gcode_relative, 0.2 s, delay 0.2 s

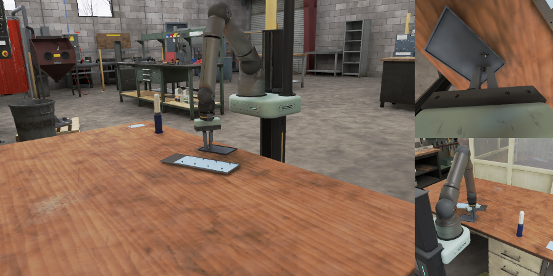R 440 132 776, -1 -1 -100, 91 -42 -1, 12. Base. Camera 1337 1317 1209, -58 -77 -26, -79 61 -3

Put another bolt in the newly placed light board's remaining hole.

G91 G1 X0.1 Y0.0 Z9.6
